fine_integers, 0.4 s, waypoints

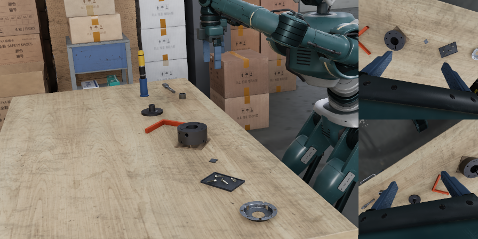R 325 -270 306, -1 0 -100, 30 95 0, 97. L 479 88 334, 0 0 -100, 0 100 0, 110. Base. Camera 935 1546 660, -21 -92 -32, -97 24 -6
32473,-26974,30625,-4719,-31006,-17,9670,47928,8835,33419,72,31399,-10,11000,0,0,0

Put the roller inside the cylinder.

34510,-34844,25432,-8733,-30189,94,8768,47948,8851,33413,69,31404,-5,11000,-21,26,1
